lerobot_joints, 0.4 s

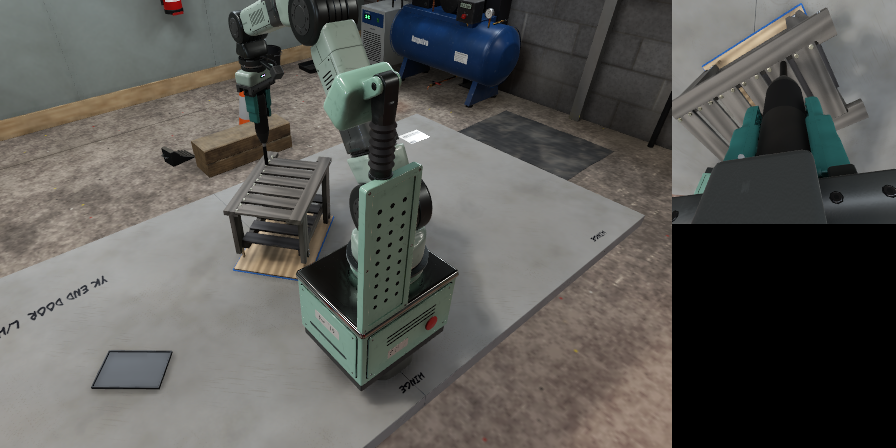R joints 7 32 4 80 -3 69 -22, 536 -70 1125, -1 0 -100, 34 -94 0, 37. Camera -491 473 1644, 63 -48 -61, -62 -79 -2
{"j1.pos": 7.0, "j2.pos": 31.6, "j3.pos": 4.4, "j4.pos": 80.0, "j5.pos": -2.6, "j6.pos": 68.7, "j7.pos": -22.0, "grip.pos": 39}

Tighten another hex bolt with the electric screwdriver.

{"j1.pos": 7.0, "j2.pos": 31.7, "j3.pos": 4.3, "j4.pos": 80.5, "j5.pos": -2.6, "j6.pos": 68.1, "j7.pos": -22.0, "grip.pos": 29}
